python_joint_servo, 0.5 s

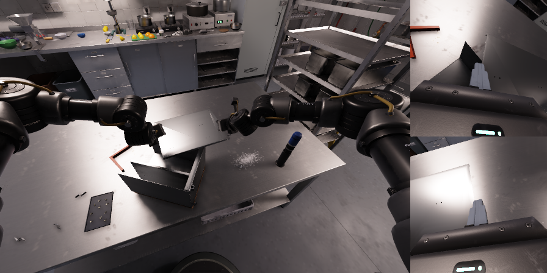R joints 87 24 -104 95 -35 -39 -56, 687 -86 986, 72 26 -65, 35 -94 1, 0. L joints 93 29 -108 111 -73 -47 18, 610 218 984, 68 9 -73, 36 -91 22, 0. Torso joints 790. Base. Camera 131 -1 1486, 68 0 -73, -1 -100 0
right.servo_j([1.512, 0.426, -1.823, 1.658, -0.617, -0.687, -0.980])
right.gripper.move(0.000)
left.servo_j([1.615, 0.505, -1.878, 1.945, -1.281, -0.821, 0.312])
left.gripper.move(0.000)
torso.move(0.790)
base.move(0.000, 0.000, 0.000)

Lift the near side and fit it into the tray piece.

right.servo_j([1.505, 0.398, -1.811, 1.699, -0.649, -0.736, -0.927])
left.servo_j([1.614, 0.553, -1.874, 2.001, -1.261, -0.841, 0.298])
